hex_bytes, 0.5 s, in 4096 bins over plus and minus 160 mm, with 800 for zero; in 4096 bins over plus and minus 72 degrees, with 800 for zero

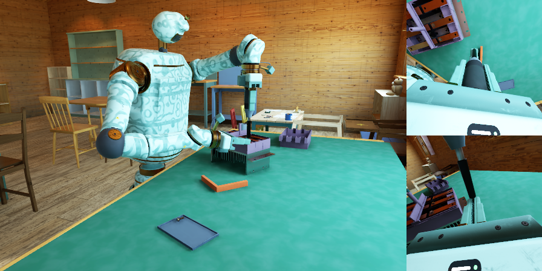R 158 285 1088, 92 17 35, 35 0 -94, 4. L 168 154 1092, -2 100 0, 18 0 -98, 37. Base. Camera 445, 0 23 97, 100 1 0

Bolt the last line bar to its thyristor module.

7FD7FF7FB800800800D4C800800800800800800C16800800800
